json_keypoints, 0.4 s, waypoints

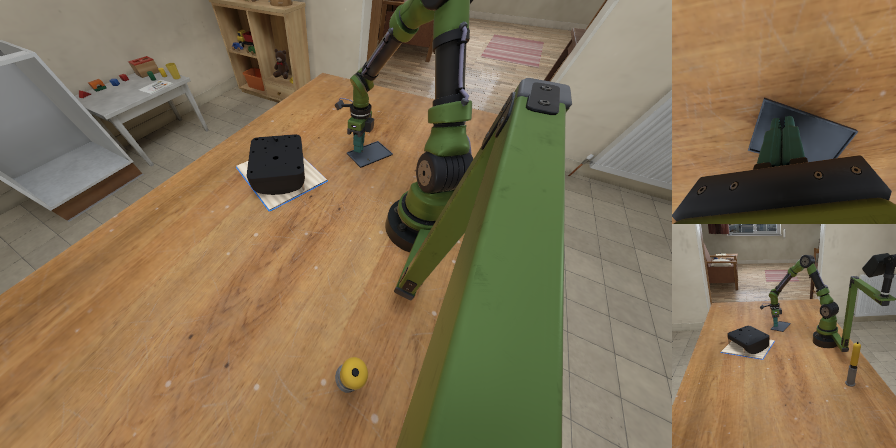R 297 -231 28, -4 1 -100, 2 -100 -1, 6. Camera 16 436 537, 29 -51 -81, -87 -49 0
{"arm": {"points": [301.7, -231.5, 148.4, 296.3, -217.6, 28.6, 296.7, -243.6, 28.4]}}

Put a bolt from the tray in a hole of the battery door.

{"arm": {"points": [401.2, -184.3, 163.0, 448.4, -174.8, 52.6, 446.9, -194.7, 52.1]}}
